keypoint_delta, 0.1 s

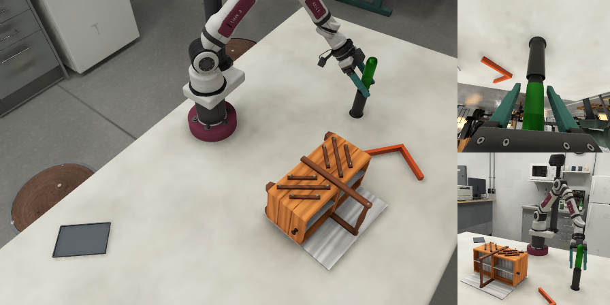R 409 793 892, 60 74 -30, 45 0 89, 56. Camera 921, -5 78 63, 100 6 0

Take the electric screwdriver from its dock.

R500500500517500536482500465
